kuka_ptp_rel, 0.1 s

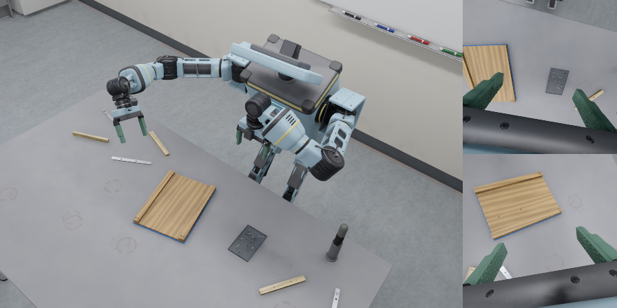R joints 106 59 -65 71 -68 81 -85, 611 -376 1025, 25 59 -77, 95 0 31, 110. L joints 122 21 -65 104 -78 115 -93, 426 72 1111, 0 0 -100, 0 100 0, 110. Torso joints 409. Base. Camera 1433 660 2212, -59 -40 -70, -61 79 7

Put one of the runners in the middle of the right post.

R: PTP_REL {A1 1.52, A2 -0.80, A3 -1.51, A4 -0.95, A5 -3.50, A6 3.01, A7 -2.26}
